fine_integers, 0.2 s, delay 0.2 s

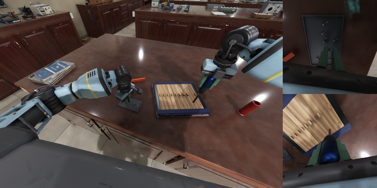R 589 -228 195, 0 0 -100, -17 -99 0, 35. L 523 170 36, 1 0 -100, -92 38 -1, 10. Base. Head 12 50. Camera 199 15 522, 63 13 -76, 20 -98 0
58937,-22830,19498,-31291,2629,-2,3480,52275,16962,3597,-17426,26103,-77,1039,0,0,0,2019,8659

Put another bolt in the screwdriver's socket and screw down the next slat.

58770,-22747,19327,-31290,2629,-8,2486,52247,17212,2400,-17287,26152,39,1039,0,3,-1,2013,8656
